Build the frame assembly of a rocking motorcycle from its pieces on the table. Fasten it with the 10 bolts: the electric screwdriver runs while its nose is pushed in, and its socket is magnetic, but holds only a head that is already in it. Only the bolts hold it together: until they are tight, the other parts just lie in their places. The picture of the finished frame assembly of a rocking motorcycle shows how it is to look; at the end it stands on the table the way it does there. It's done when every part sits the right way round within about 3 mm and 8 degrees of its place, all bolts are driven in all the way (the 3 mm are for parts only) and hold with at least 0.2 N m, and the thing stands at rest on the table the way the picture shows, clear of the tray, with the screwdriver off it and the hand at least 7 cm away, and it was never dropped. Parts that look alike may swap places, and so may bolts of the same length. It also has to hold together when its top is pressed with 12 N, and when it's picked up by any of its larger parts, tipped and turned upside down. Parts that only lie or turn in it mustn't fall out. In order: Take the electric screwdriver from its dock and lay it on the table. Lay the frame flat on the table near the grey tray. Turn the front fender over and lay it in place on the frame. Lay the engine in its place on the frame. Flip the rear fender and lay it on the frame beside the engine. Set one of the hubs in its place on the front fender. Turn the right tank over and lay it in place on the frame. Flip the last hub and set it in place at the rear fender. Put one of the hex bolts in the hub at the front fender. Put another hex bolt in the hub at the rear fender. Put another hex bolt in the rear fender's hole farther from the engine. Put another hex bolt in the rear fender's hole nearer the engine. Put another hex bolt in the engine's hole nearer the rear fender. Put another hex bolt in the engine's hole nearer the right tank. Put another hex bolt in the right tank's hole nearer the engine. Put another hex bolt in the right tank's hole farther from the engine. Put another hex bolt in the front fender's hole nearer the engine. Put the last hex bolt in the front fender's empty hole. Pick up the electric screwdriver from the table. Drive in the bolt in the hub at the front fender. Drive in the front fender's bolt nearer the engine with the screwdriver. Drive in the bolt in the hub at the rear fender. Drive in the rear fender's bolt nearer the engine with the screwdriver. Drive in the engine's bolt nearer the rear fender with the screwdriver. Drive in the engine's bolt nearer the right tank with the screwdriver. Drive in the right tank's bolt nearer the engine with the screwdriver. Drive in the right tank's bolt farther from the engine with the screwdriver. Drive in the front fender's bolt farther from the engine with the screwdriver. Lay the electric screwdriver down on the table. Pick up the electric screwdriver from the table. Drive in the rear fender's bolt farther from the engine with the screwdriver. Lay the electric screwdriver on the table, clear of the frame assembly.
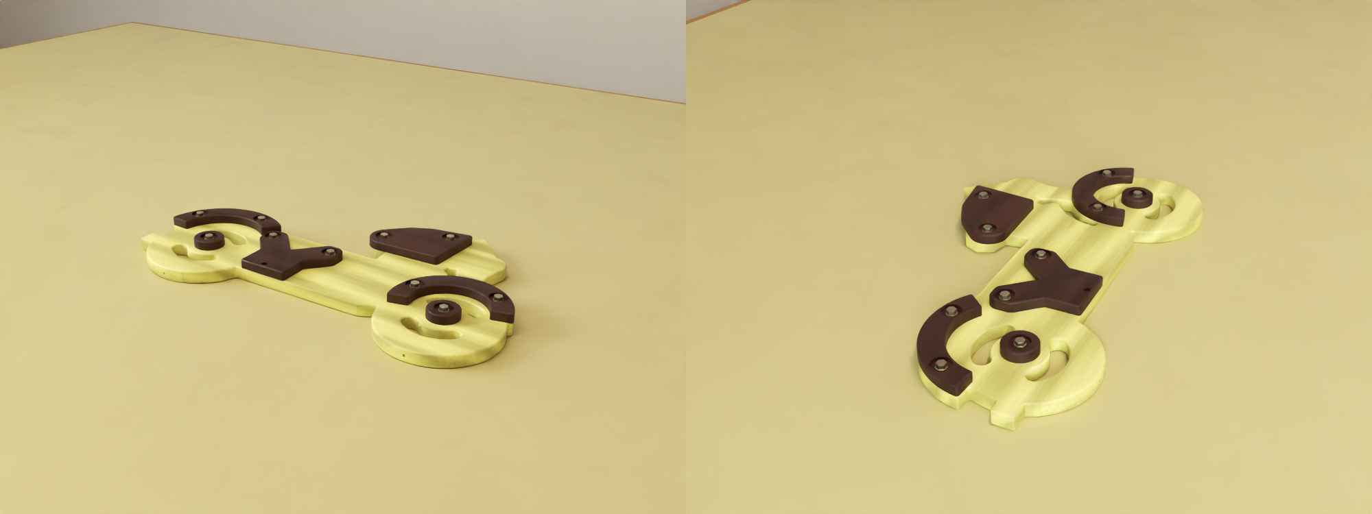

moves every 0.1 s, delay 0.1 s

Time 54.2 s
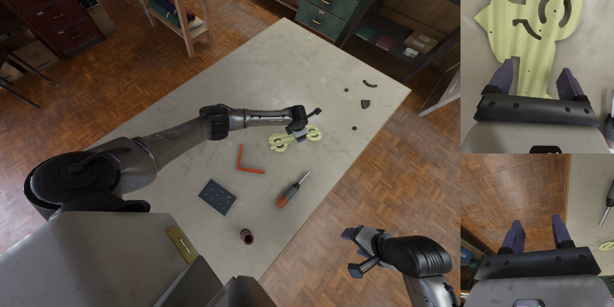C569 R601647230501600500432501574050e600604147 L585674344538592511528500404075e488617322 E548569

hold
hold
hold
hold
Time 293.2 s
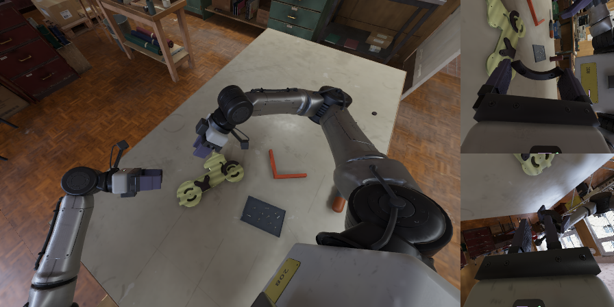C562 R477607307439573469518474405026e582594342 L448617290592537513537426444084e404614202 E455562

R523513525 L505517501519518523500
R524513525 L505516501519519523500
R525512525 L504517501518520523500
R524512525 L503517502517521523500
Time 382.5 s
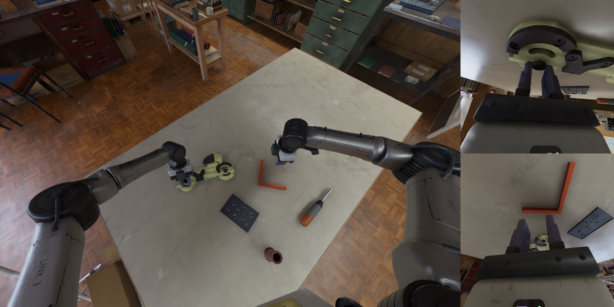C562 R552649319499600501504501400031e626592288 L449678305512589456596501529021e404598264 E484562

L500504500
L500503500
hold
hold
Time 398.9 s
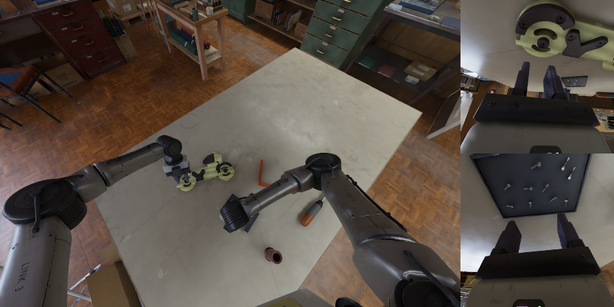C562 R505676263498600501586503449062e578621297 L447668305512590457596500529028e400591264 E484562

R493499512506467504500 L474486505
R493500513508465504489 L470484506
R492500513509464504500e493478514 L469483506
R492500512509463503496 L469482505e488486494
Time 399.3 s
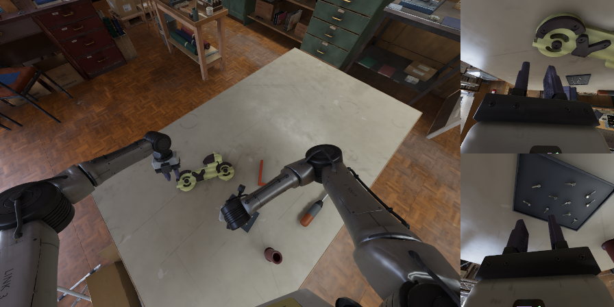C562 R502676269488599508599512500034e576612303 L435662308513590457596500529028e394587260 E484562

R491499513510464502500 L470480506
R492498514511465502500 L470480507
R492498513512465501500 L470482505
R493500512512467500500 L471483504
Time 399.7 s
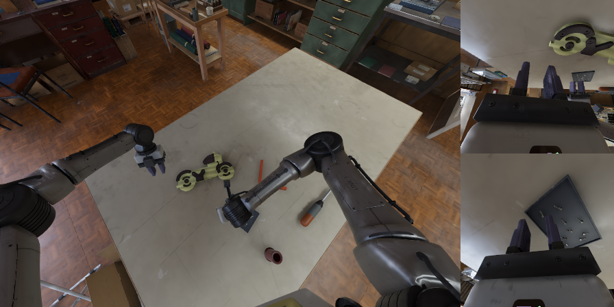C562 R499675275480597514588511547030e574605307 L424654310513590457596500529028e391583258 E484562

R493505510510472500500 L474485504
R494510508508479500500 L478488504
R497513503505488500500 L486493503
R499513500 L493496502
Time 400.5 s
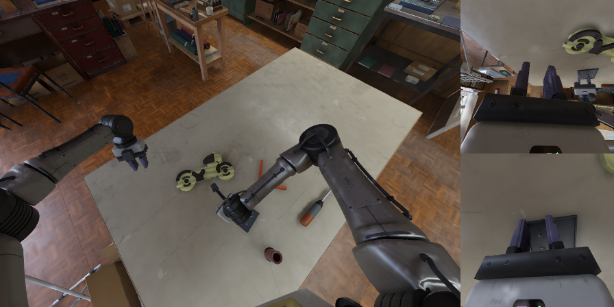C562 R495680280472594520558500582030e569600309 L411646312513589457596500529028e387579256 E484562

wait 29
R500500500500500500481
hold
hold
hold
hold
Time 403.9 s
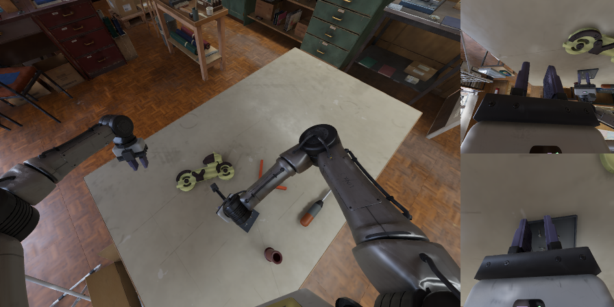C562 R495680280472594520558500581016e569600309 L411646312513589457596500529028e387579256 E484562

hold
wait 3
R500501500500502500500
R501503500500503500500
R501504500
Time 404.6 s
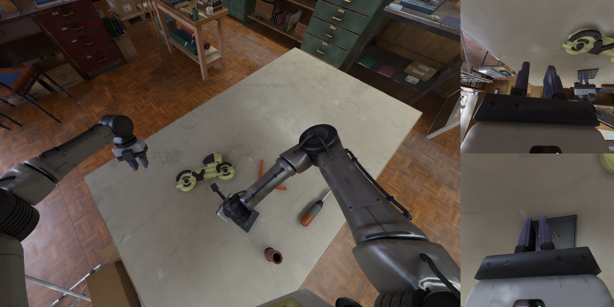C562 R495680280472594520559500581011e569601309 L411646312513589457596500529028e387579256 E484562

R501504501500502500500
R500504501
R500503500
R500502499
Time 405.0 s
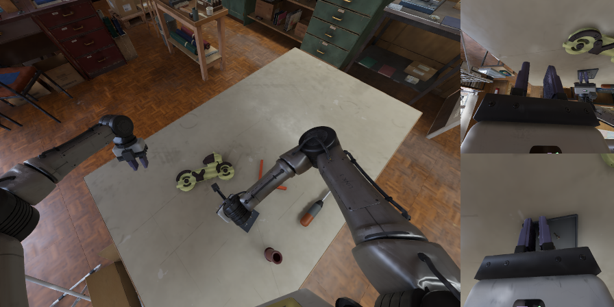C562 R495682280473594521561500579011e569603308 L411646312513589457596500529028e387579256 E484562

hold
R500501500500500500489
hold
hold
hold
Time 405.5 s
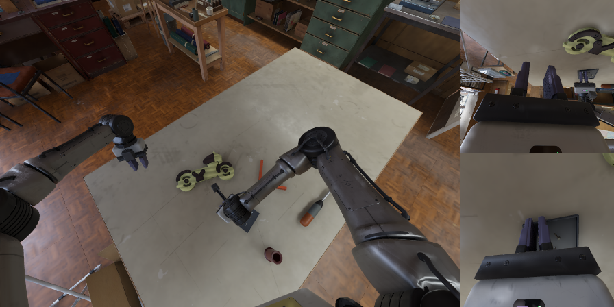C562 R495682280473594521561500579004e569603308 L411646312513589457596500529028e387579256 E484562

hold
hold
hold
hold
hold
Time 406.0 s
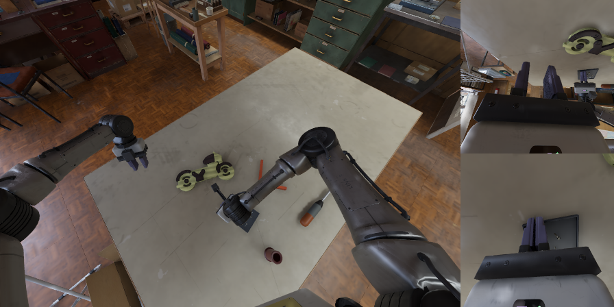C562 R495682280473594521561500579002e569603308 L411646312513589457596500529028e387579256 E484562

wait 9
R500500500
R500497500
R500491499
R499483501497503501500
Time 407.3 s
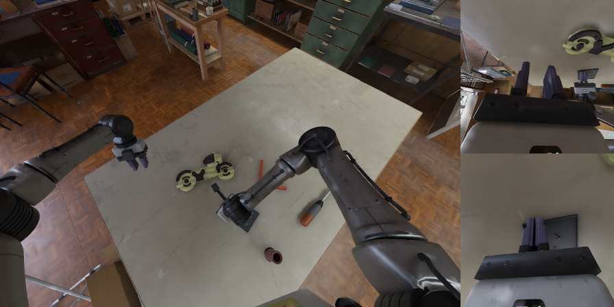C562 R496682280473594521561500579002e569602308 L411646312513589457596500529028e387579256 E484562

R498478504494507503500
R495479508489514505500 L503500500501501499500
R493485510483521507500 L508500498504503497496
R491488511480525507500 L516500494509506493500
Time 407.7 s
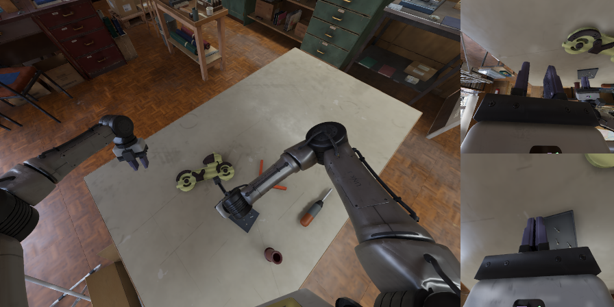C562 R494673282471595513572513568002e573598309 L412646312513590458596499528028e387579256 E484562

R492488511478527506500 L525500491513509489492e483498483
R491488510478526504500 L534499489518512486500
R491488511477526502500 L540498487522515485496
R490487511477526501500 L542496486525516486500
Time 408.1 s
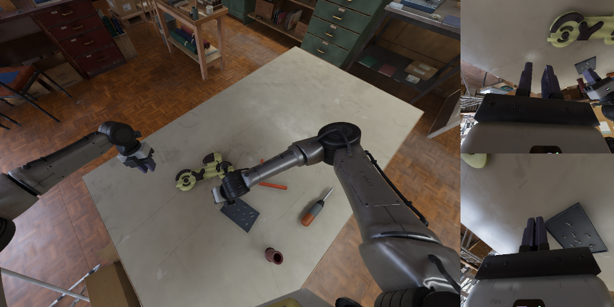C562 R490666286465593493591536522002e580598309 L426644308525595479597476506016e379578246 E484562

R490488511477525500500 L542497486526516488500
R490488511477525499500 L542496487527515490500
R491488512477525498500 L542495487527515491497
R491488512476525497500e500501497 L542495487527515492500e494507486
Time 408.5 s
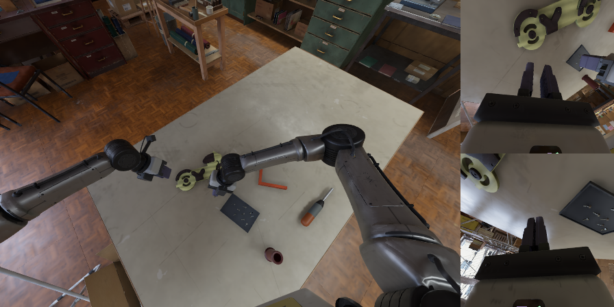C562 R486660290460588475591534474002e582599308 L444643302538592509590466473013e373581238 E484562

R492488512476524496500 L542496488528515493500
R492489512477522494500 L542497487529515494500
R493491510479519493500 L542499486529514496500
R494491507484514495500 L541498486529512498500
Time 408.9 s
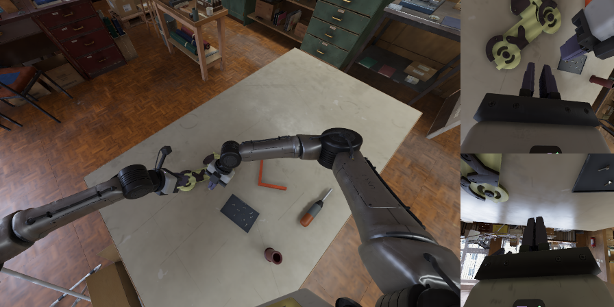C562 R482658294457581462579515441002e581602307 L459643298548581533580475445013e372587235 E484562

R496494505489509497500 L540498489527509500500
R499498502494505498500 L533500494521506500500
R500500501 L524504501514504500500
L515506505508502500500
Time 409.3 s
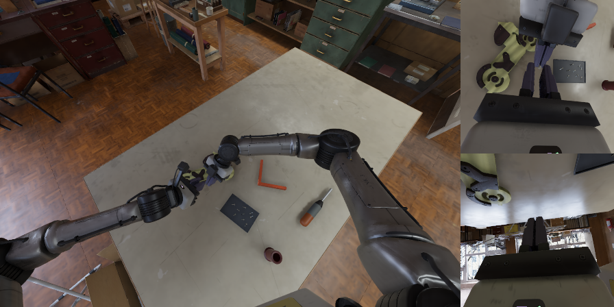C562 R481655296455578456572502431002e580603307 L474643294554566552572496430013e376600234 E484562

L509507506
L504506504
hold
L500500500
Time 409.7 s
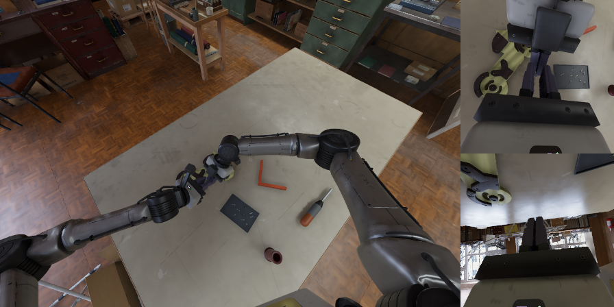C562 R481655296455578456572502431002e580603307 L478645296554564555571500429013e379605235 E484562

hold
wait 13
L501501500
L502502501
L503503503500500501500
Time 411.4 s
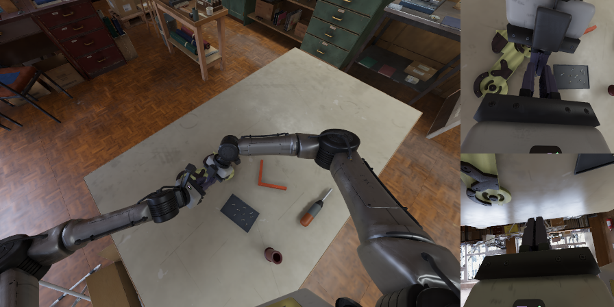C562 R481655296455578456572502431002e580603307 L478645296554564554571500430013e380606235 E484562

L503504504
L502503503
L501502501
hold
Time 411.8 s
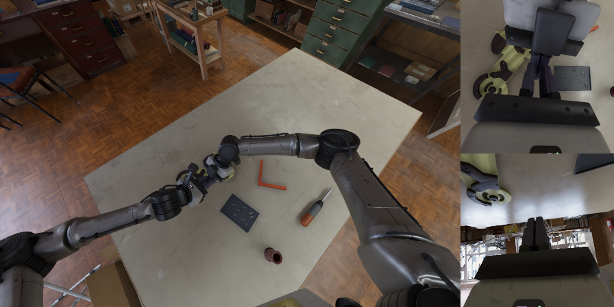C562 R481655296455578456572502431002e580603307 L479646297554564555571500430013e381606236 E484562

hold
L501499500500500500487
hold
L500500500
hold
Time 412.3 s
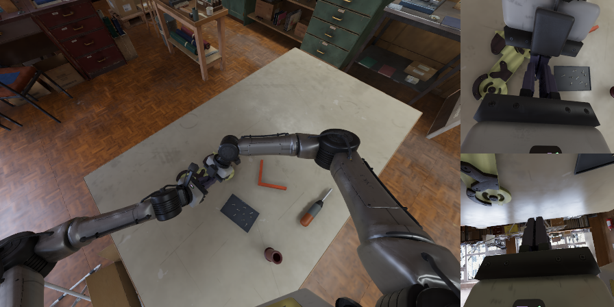C562 R481655296455578456572502431002e580603307 L480646297554564555571500430006e381607237 E484562

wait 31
R500499500500500500514
R500499500500500500508
hold
hold
hold
hold
hold
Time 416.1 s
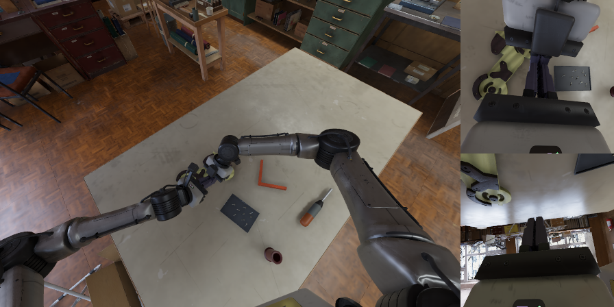C562 R481655296455578456572502431002e580603307 L479646297554564555571500430006e381607237 E484562

hold
hold
hold
R502499501
R505496505
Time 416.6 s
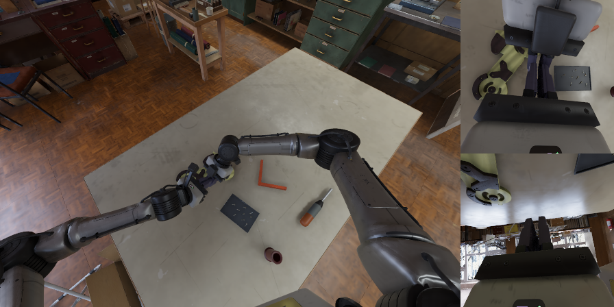C562 R481655296455578456572502431009e580602307 L479647297554564554571500430006e381607237 E484562

R512492510500500500503 L501500501
R521489515 L502502503500502501500
R531488517500500499509e526488499 L505505506499504503500
R539489518 L508508510498507505500e508487520
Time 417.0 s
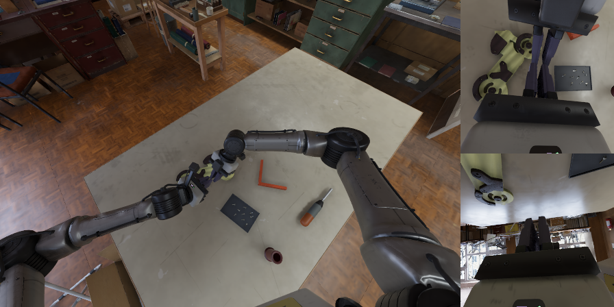C562 R487651300455578456572502431014e585601307 L480647298554565553570501428006e381606237 E484562

R544491518500500500506 L511512514497510507500
R545492518 L514514517497513508500
R545493517499500500504 L516517518496516509500
R545493516 L516517520496518509500
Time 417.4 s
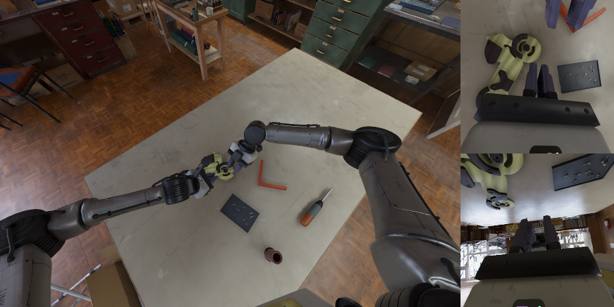C562 R506648308455578456572502430028e599596304 L485653304555573542557504418006e387600248 E484562

R545493517e531489488 L515517522495518509500
R546493518 L515517522495518508500
R547493519 L514516522496518508500
R547494517 L514516520496518507500
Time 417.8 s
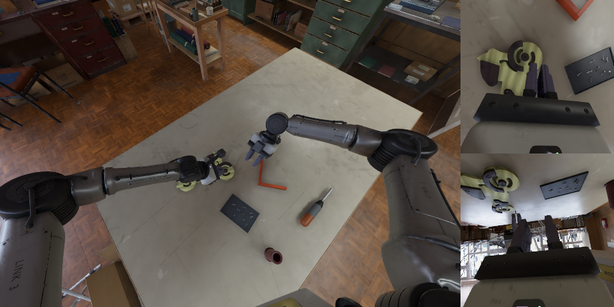C562 R525644315455578456572502430028e613592298 L492660313554582522532504405006e401585266 E484562

R544495514500500500505e523489487 L514516517496517505500
R540495514 L513516514497515504500
R532495513 L510514512498512503500
R521496509 L507513509498508502500
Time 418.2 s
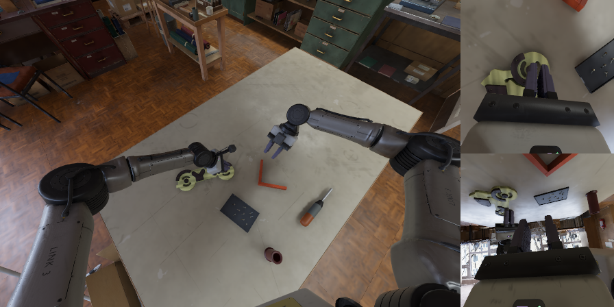C562 R544641322455578456572502430028e623587292 L498667320551586505509500400006e414589272 E484562

R510499503501498500505 L503513505499505501500
R501502497504496501497 L501512501
R494507491508492503500 L500510500e505504500
R488511485513486506500 L500507500
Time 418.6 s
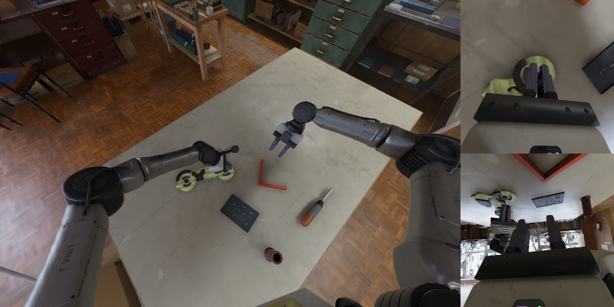C562 R547642322456579458576508435031e626587290 L499673322550587500502499400006e420596273 E484562

R484515480517481507500 L500505500
R482517476520478508500
R481517474521475507500
R481517474521474506500
